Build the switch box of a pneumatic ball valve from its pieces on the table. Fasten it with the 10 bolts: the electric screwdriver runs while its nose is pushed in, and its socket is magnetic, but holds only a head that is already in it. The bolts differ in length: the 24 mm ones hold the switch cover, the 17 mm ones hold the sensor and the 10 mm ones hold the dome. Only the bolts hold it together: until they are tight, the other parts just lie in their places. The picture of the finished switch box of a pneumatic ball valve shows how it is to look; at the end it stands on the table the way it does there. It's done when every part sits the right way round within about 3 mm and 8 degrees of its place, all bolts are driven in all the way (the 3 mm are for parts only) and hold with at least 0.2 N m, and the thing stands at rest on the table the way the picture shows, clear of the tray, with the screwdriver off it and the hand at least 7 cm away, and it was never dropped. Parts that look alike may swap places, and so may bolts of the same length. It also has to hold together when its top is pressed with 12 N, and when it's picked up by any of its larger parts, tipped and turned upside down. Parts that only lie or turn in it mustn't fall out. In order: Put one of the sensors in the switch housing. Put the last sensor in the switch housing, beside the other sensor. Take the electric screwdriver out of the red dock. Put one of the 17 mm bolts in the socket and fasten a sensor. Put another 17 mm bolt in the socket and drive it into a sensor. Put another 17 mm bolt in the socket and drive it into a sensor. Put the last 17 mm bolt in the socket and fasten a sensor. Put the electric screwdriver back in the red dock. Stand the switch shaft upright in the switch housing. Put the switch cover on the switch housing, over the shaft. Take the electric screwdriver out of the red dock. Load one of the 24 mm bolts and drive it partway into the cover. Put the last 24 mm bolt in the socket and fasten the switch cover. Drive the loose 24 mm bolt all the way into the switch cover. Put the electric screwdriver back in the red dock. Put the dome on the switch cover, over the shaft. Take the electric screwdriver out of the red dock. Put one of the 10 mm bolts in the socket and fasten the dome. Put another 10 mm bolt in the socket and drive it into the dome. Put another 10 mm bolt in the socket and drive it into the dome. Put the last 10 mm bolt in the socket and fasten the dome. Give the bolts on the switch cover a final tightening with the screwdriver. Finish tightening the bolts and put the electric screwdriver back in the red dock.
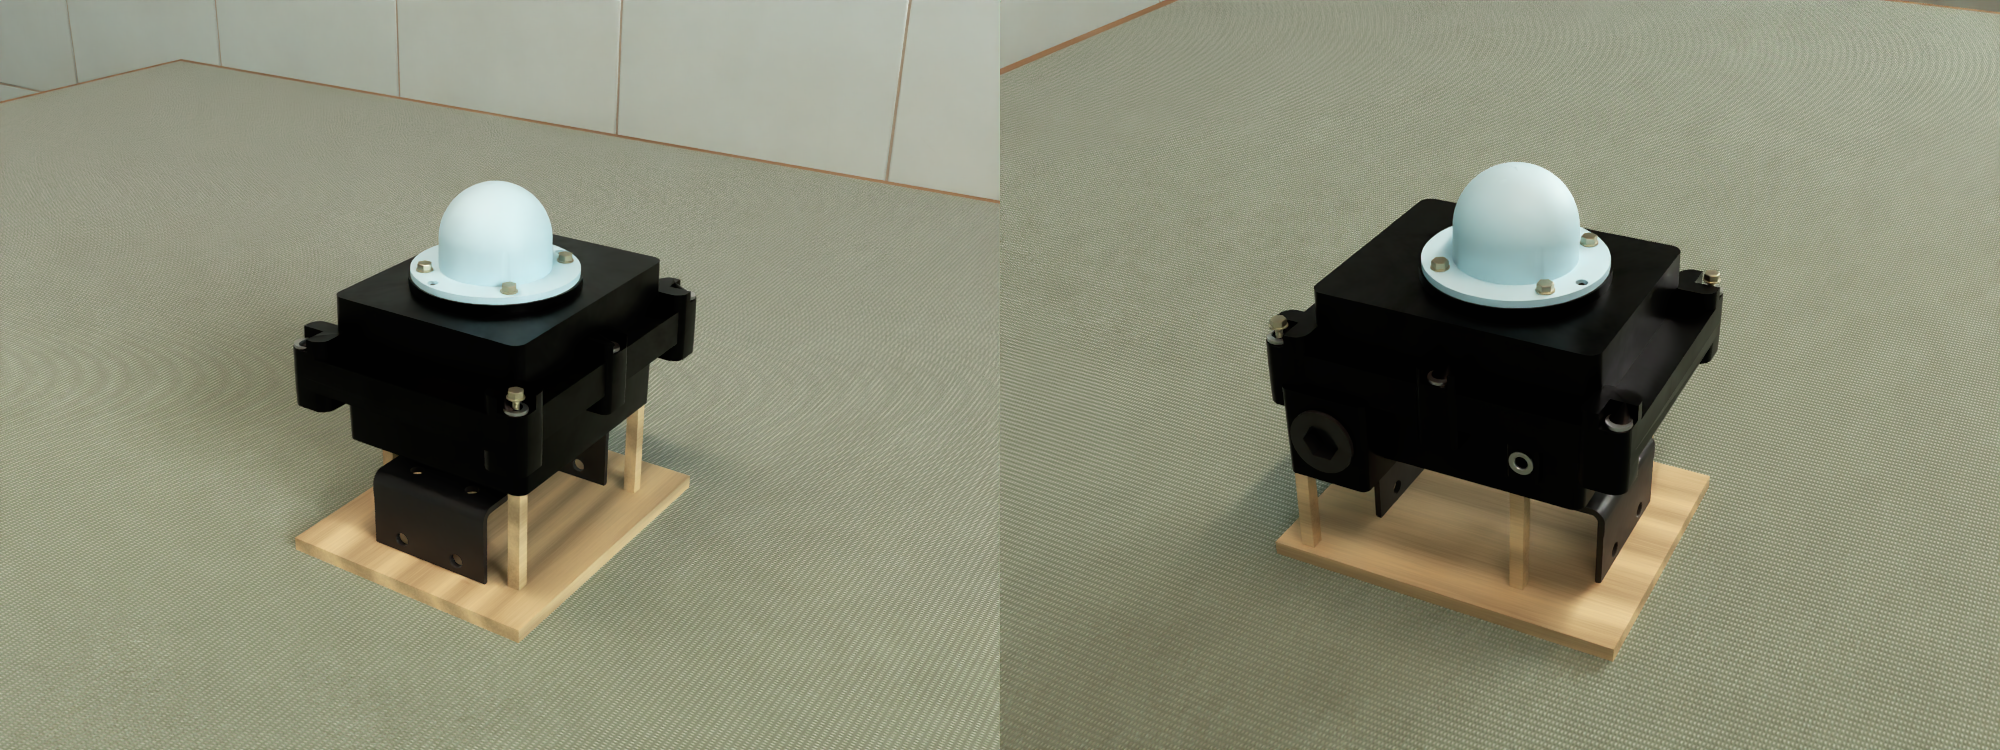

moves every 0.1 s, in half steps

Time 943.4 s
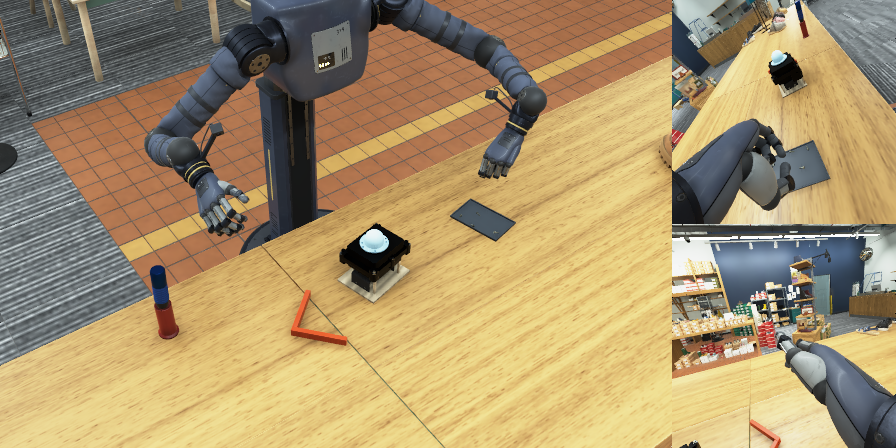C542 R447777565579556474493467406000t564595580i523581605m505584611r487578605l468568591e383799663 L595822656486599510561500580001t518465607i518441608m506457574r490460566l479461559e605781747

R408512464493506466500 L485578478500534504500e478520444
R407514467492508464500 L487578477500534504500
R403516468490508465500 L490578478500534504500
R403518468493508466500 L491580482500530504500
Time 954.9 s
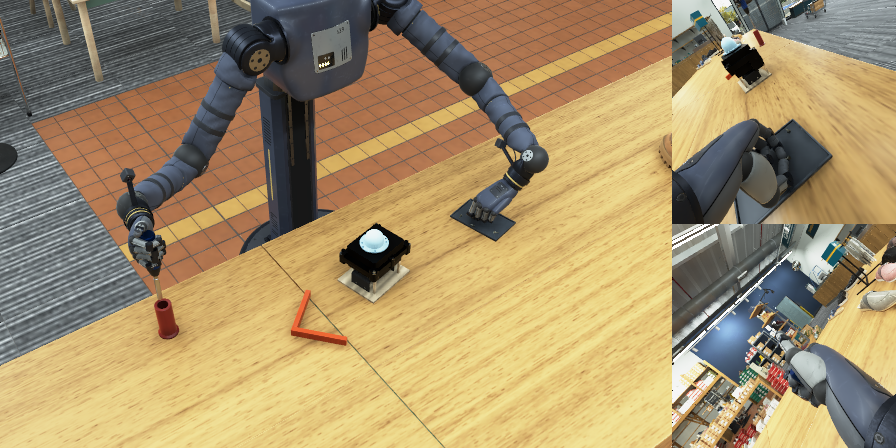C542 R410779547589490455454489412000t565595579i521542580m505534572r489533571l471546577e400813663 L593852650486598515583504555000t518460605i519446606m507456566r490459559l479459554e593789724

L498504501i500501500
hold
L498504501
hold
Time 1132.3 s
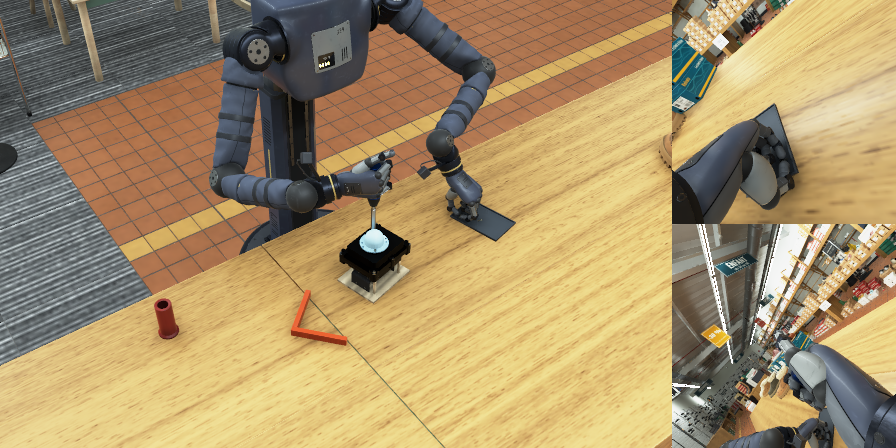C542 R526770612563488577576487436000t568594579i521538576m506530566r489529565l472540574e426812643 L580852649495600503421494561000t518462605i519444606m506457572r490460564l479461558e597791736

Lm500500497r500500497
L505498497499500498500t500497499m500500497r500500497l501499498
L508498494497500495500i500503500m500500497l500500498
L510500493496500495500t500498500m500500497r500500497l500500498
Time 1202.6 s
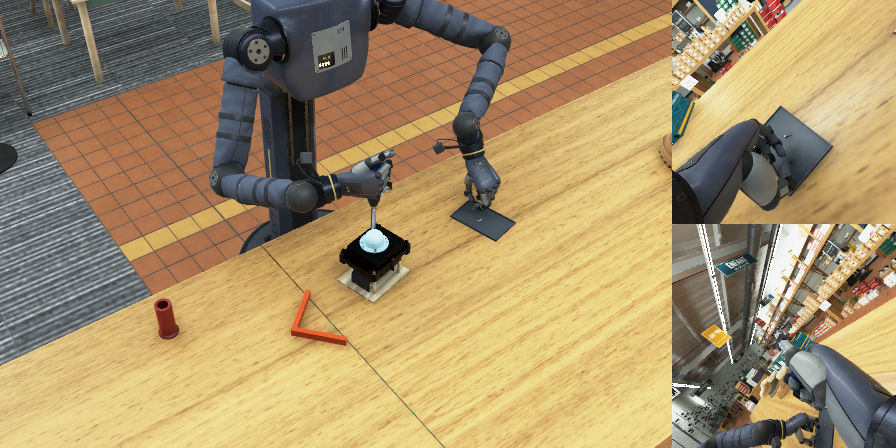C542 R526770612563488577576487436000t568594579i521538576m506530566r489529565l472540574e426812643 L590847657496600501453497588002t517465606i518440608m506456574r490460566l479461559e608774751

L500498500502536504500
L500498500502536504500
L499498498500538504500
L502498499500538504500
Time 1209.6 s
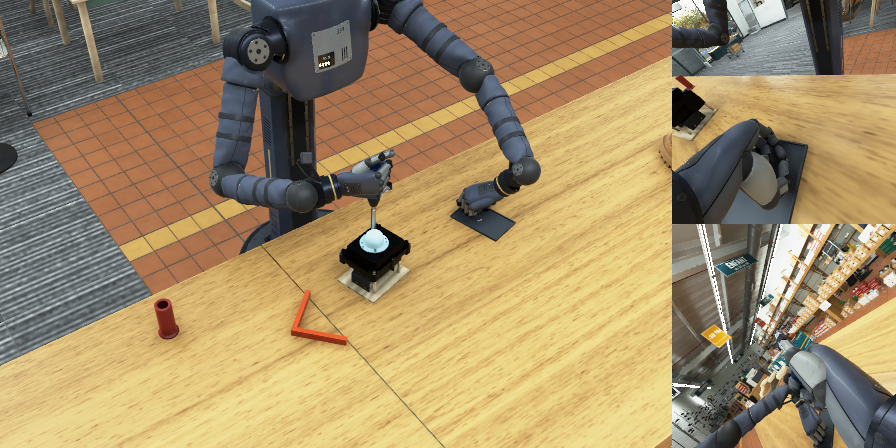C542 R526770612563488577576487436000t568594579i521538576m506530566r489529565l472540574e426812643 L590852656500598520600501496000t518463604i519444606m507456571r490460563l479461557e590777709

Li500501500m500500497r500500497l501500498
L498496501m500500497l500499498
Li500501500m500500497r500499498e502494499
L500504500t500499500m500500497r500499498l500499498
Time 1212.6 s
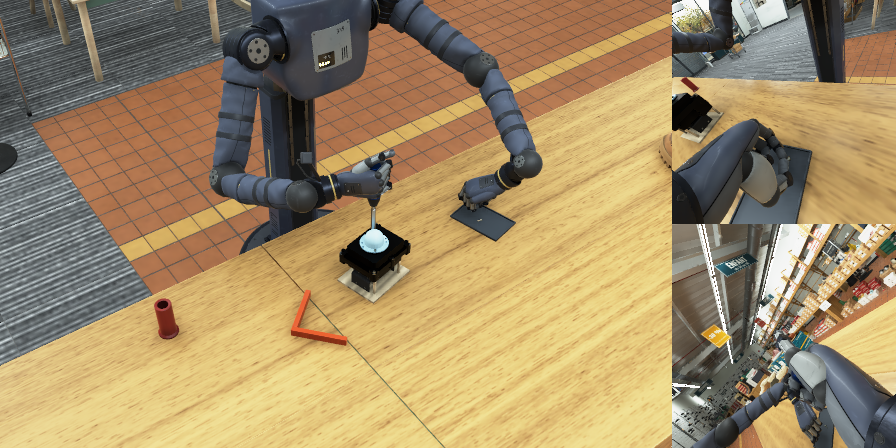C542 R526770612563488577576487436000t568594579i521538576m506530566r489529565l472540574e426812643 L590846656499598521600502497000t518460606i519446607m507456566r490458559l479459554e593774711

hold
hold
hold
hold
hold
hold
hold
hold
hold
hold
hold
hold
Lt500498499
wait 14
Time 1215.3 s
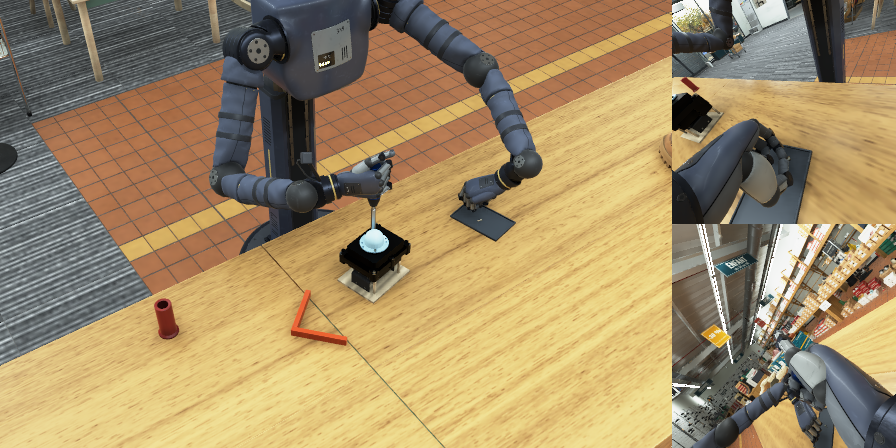C542 R526770612563488577576487436000t568594579i521538576m506530566r489529565l472540574e426812643 L589846656499598521600502497000t518460606i519446607m507456566r490458559l479459554e593774711

R498496501 L500494500
R499492503 L500484500500496500500
R499488503 L499476498497488499500
R501488502 L498474496496476497500
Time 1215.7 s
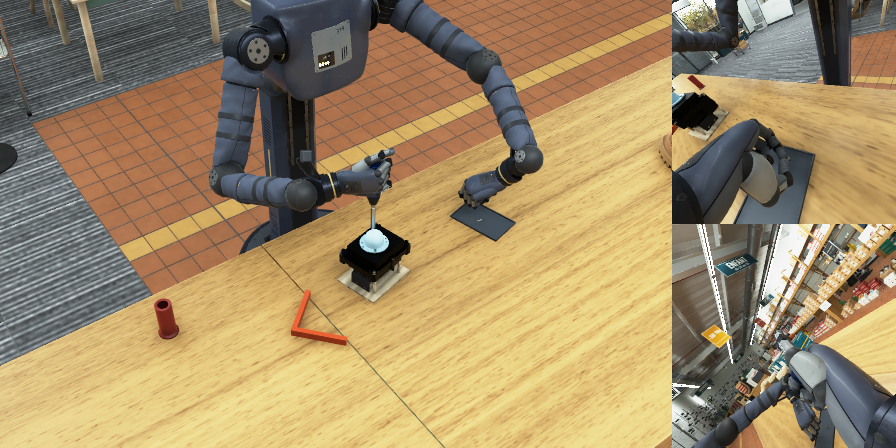C542 R526769612563488577576487436000t568594579i521538576m506530566r489529565l472540574e426812643 L589843656499598520600501503000t518460606i519446607m507456566r490458559l479459554e595773714

R501488502 L496474497496468497500
R501488502 L496476495496464497500e532484545
R501488502 L495478494496464497500
R503488501500498500500 L494478492496464495500
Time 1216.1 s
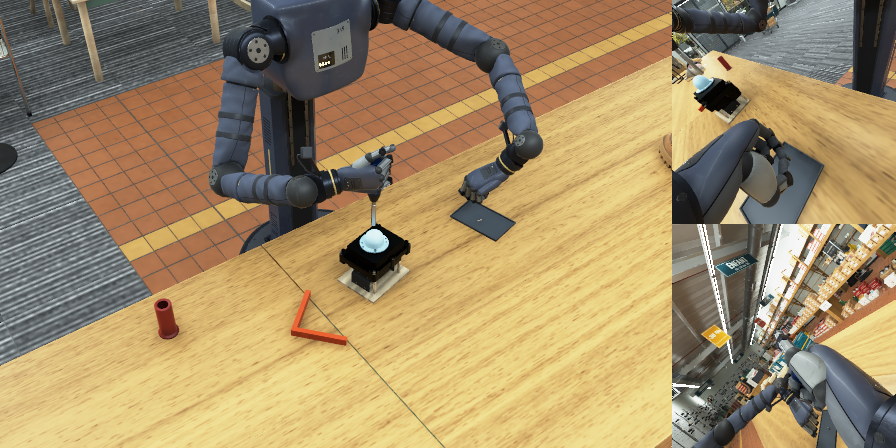C542 R526767612563488577576487436000t568594579i521538576m506530566r489529565l472540574e426811642 L588838654497599517596498529000t518460606i519446607m507456566r490458559l479459554e602770723

R505488502502496499500 L493478490496462495500
R507488501501496497500 L493478490496462497500
R510488502501496497500 L493482490496464497500
R510486502502496499500 L492482488496464495500
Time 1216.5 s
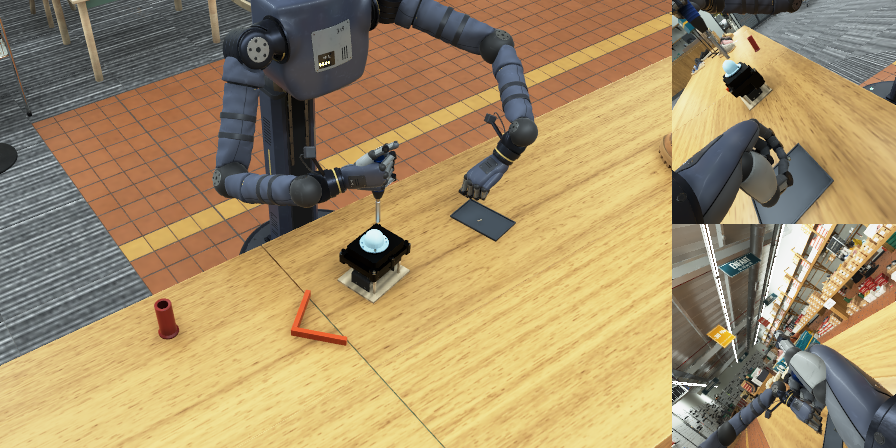C542 R528764612560486578577487438000t568594579i521538576m506530566r489529565l472540574e429810641 L587834651496599513583496555000t518460606i519446607m507456566r490458559l479459554e606768731

R510484502502496499500 L492482488496464495500
R510484502503494496500 L492484488494462496500e514482529
R512484501503494496500 L493484490494462496500
R514486502503494496500 L494484492496464497500
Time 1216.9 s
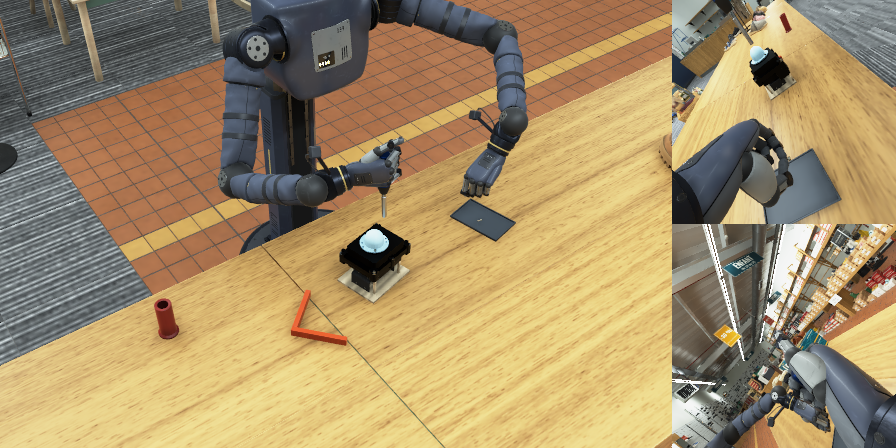C542 R530761612557482581580487441000t568594579i521538576m506530566r489529565l472540574e433810639 L585830649496600508565496576000t518460606i519446607m507456566r490458559l479459554e609765737

R514488502503494496500 L491486491496464497500
R514486502503494496500 L491486486496464495500
R516486501503492496500 L492488488496462495500
R516486501503492496500 L492488488496462495500
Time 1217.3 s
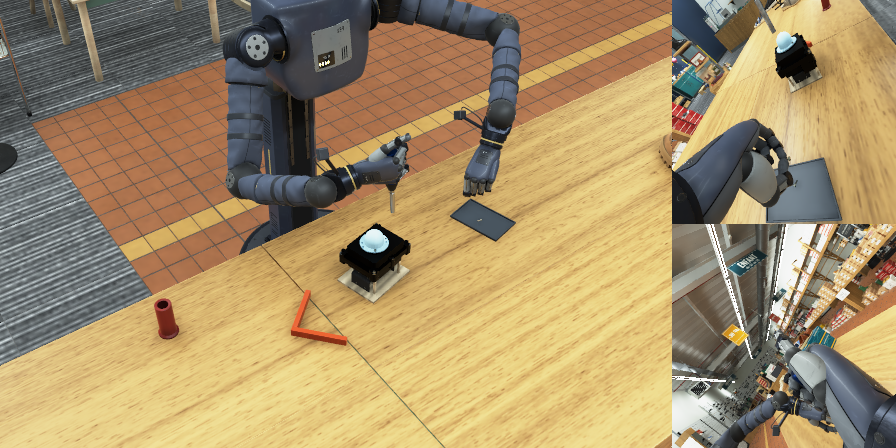C542 R534758613551478583582486445000t568594579i521538576m506530566r489529565l472540574e438809637 L584827646497600504541497591000t518460605i519446607m507456566r490458559l479459554e610761741

R517486503503494496500 L490488489496464497500
R515488504505494496500 L490486487496464497500e503480496
R515488504505492496500 L490486487496462495500
R517488503503492496500 L490486487496462495500
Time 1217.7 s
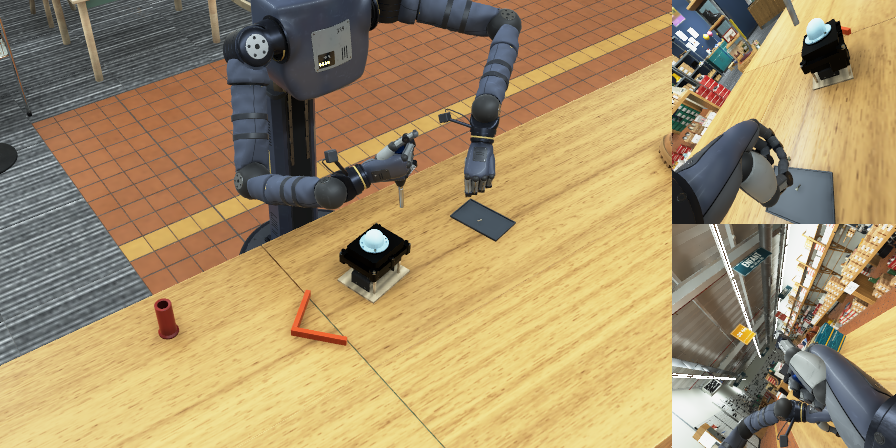C542 R537755613546473585585485449000t568594579i521538576m506530566r489529565l472540574e443808637 L582824643500600501514499599000t518459605i519446607m507456566r490458559l479459554e611758740

R517488503503494496500 L490488489496466502500
R518490505503494496500 L492488488495472513500
R518490505503492496500 L494490487493478523500
R517488503505492496500 L496490486494482529500
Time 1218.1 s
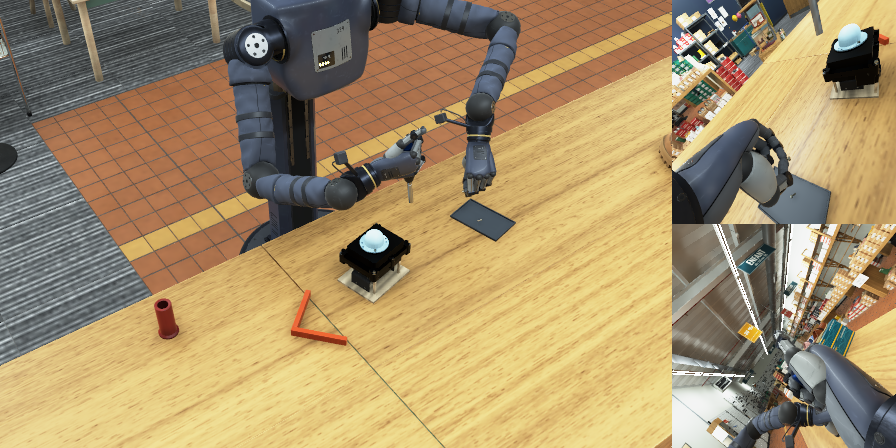C542 R541753614540469586587484454000t568594579i521538576m506530566r489529565l472540574e449807636 L580822640488599496494503600000t518459605i519446607m507456566r490458559l479459554e611759740

R519490502505494496500 L496490486493486532500
R519492502503494496500 L496490486491486533500
R520492504503492496500 L494490487491486533500
R522492505503492496500 L495492489492486535500
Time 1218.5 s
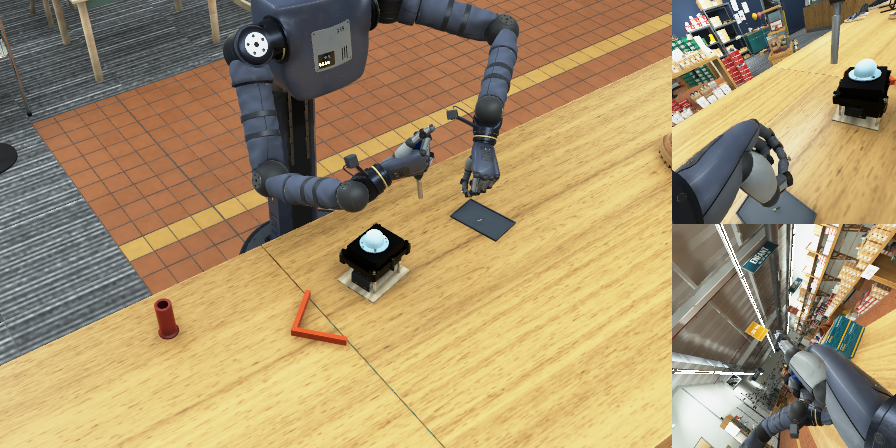C542 R545752614534465587589482458000t568594579i521538576m506530566r489529565l472540574e455806636 L578820636465593488482506598000t518459605i519446607m507456566r490458559l479459554e611763743

R522492505505494496500 L494492487490486536500
R520492506505494496500 L494492487491486533500e498514510
R520494506503492496500 L492492488491486533500
R519498507503494496500 L492492488491486533500
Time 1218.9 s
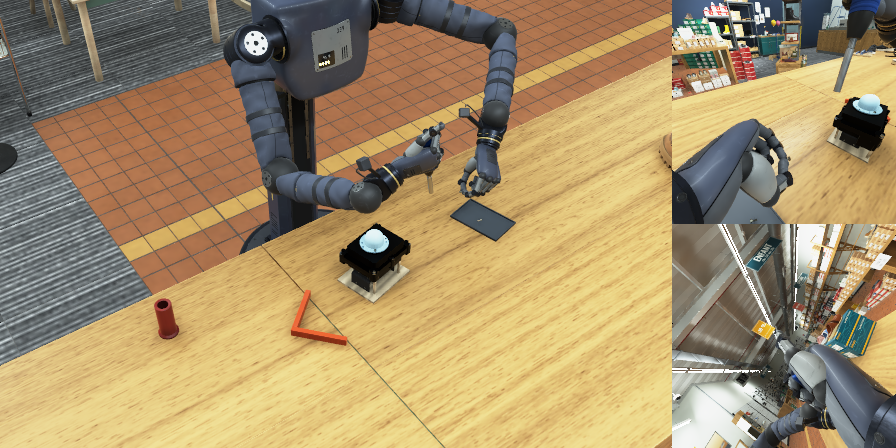C542 R549750615528461588591481462000t568594579i521538576m506530566r489529565l472540574e461804636 L575818633444580477470506595000t518459605i519446607m507456566r490458559l479459554e610766745

R519502507503494496500 L490494489492486535500
R518500505503494496500 L490494489492486535500
R518500505503494496500 L492494488491486533500
R516502506503494496500 L490492487491486533500
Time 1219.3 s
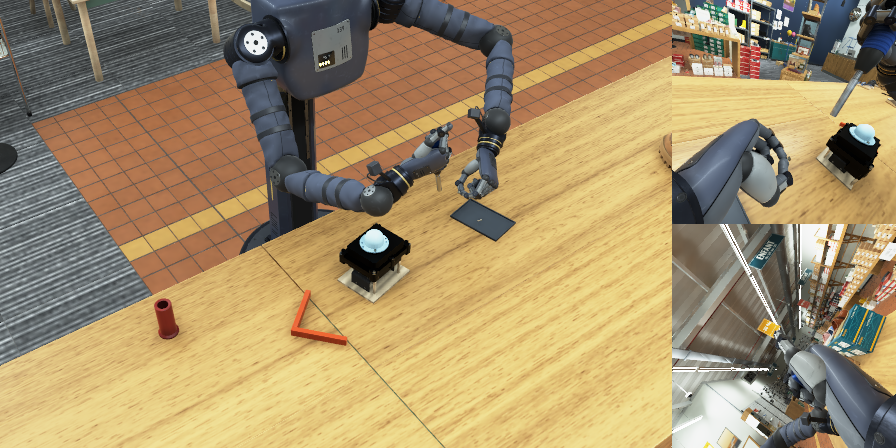C542 R553751616523458588592479466000t568594579i521538576m506530566r489529565l472540574e466803637 L573816630429562466459503591000t518459605i519447607m507456566r490458559l479459554e608773747

R514502507 L487492486491486533500
R512500507502496499500 L490494487491486533500
R510502506502496499500 L490494487492486535500
R507504506 L488492488492486535500
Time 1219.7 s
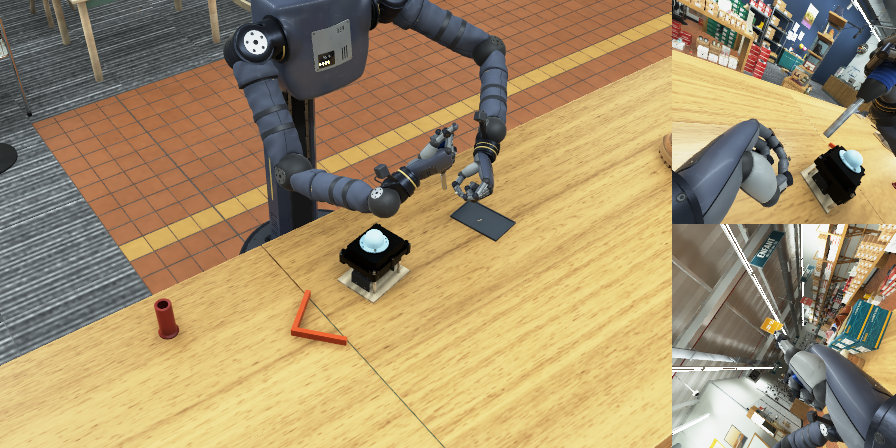C542 R556752617520456587592479468000t568594579i521538576m506530566r489529565l472540574e469802637 L570813626420539455450497586000t518459605i519447607m507456566r490458559l479459554e605781748

R504506505499500498500 L486490489491486533500
R503506505 L484492490491486533500
R503506505 L483492488492486530500
R504506505500498500500 L483490488492488526500
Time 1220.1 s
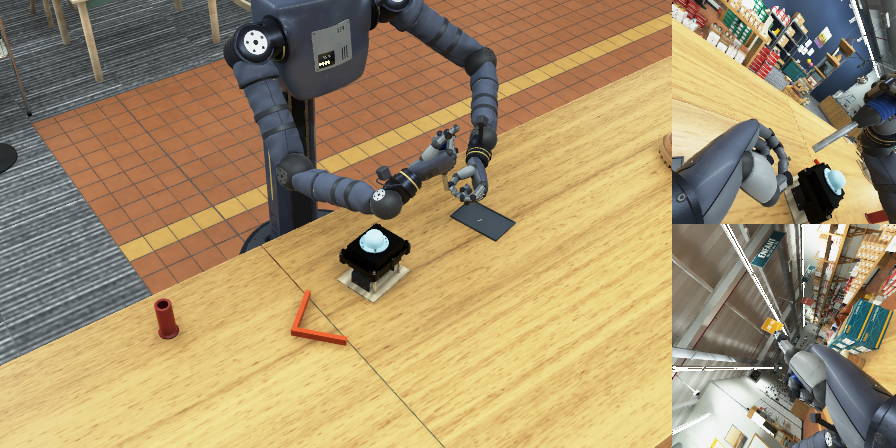C542 R556753618520455587592479468000t568594579i521538576m506530566r489529565l472540574e470803638 L567810623419517445442489581000t518459605i519447607m507456566r490458559l479459554e600791749

R502504504 L481488487495492518500
R501500502 L476486482498498510500
L479486483
L488494493500500500500
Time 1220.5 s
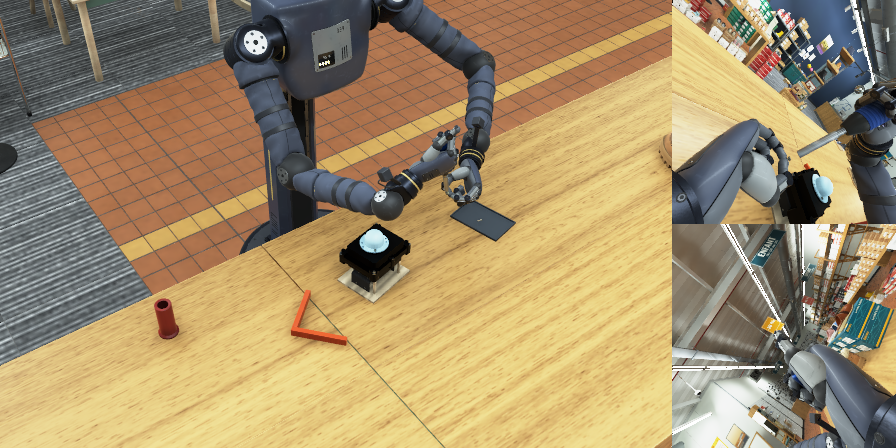C542 R557754618519455587592479469000t568594579i521538576m506530566r489529565l472540574e470803639 L563808620419511443442487580000t518459605i519447607m507456566r490458559l479459554e599792746

hold
hold
hold
hold
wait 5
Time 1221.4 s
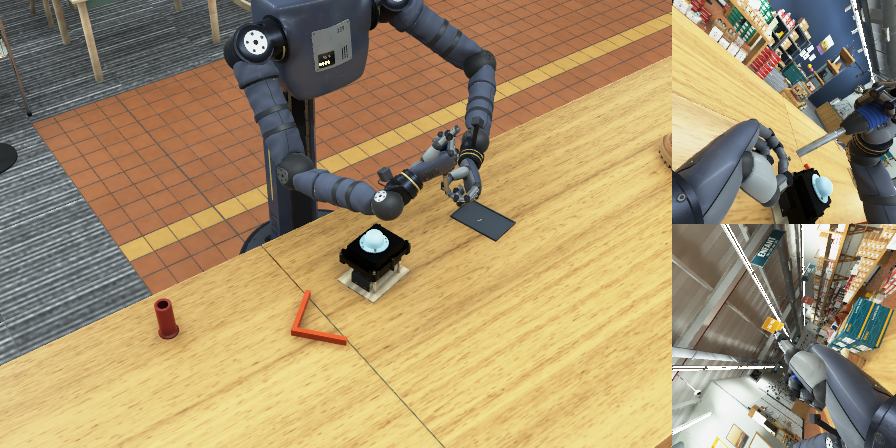C542 R557754618519455587592479469000t568594579i521538576m506530566r489529565l472540574e470803639 L563808620419511443442487580000t518459605i519447607m507456566r490458559l479459554e599791745

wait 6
L500498500
L496492497
L495484494
L497486495
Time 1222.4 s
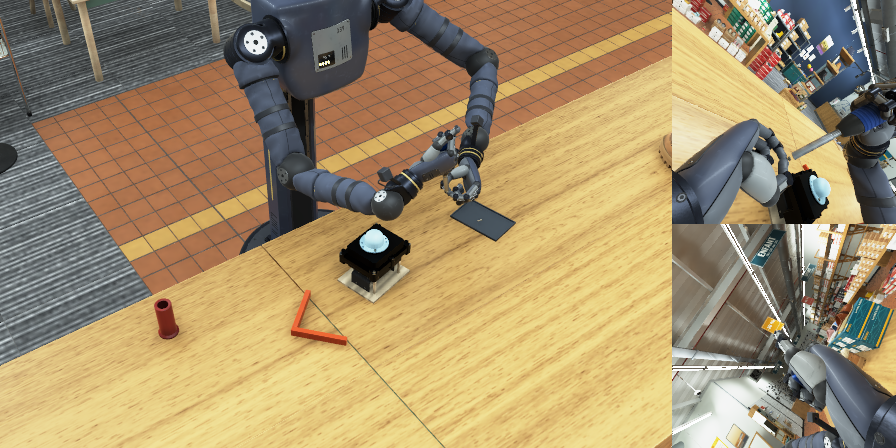C542 R557754618519455587592479469000t568594579i521538576m506530566r489529565l472540574e470803639 L562806619419511443442487580000t518459605i519447607m507456566r490458559l479459554e600789744

L499494498
hold
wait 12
L498498501
L498494501
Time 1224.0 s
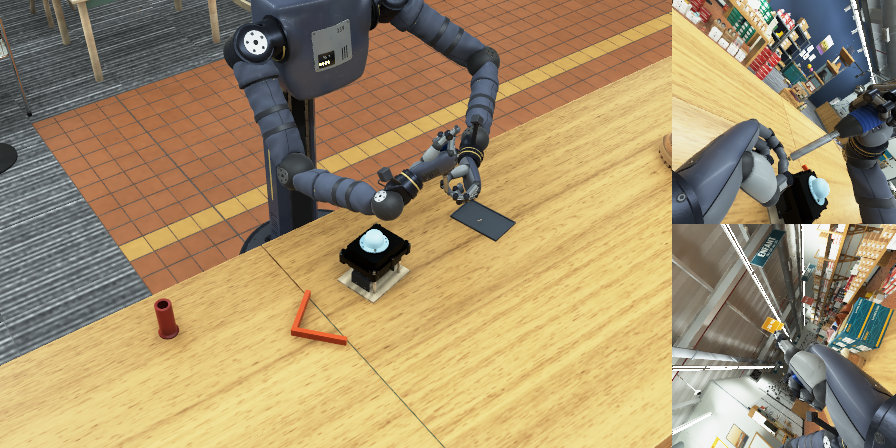C542 R557754618519455587592479469000t568594579i521538576m506530566r489529565l472540574e470803639 L562805619419511443442487580000t518459605i519447607m507456566r490458559l479459554e601788744

hold
L500496500
hold
hold
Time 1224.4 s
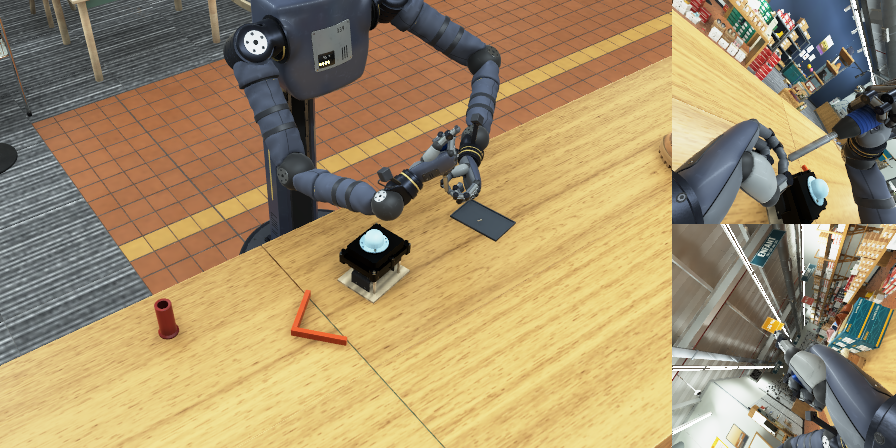C542 R557754618519455587592479469000t568594579i521538576m506530566r489529565l472540574e470803639 L562805619419511443442487580000t518459605i519447607m507456566r490458559l479459554e601787743

hold
hold
hold
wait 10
L500498500500502500500
